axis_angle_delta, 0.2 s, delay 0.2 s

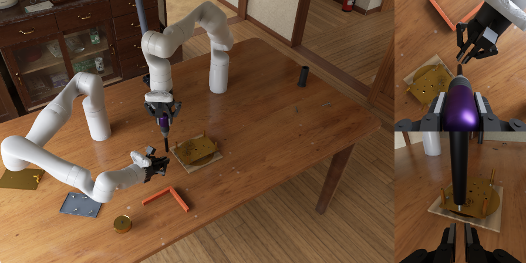R 430 -197 85, -32 86 -39, 94 35 0, 10. L 421 -174 293, 0 0 -100, -59 -81 0, 33. Camera 1343 -610 1194, -61 39 -69, 53 85 0

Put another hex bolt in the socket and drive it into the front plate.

right position: 0.8 -2.7 3.4; rotation: -0.93 0.23 -0.29 4.4
left position: -2.0 5.6 0.1; rotation: -0.84 -0.13 0.52 0.1; gripper: 0.0
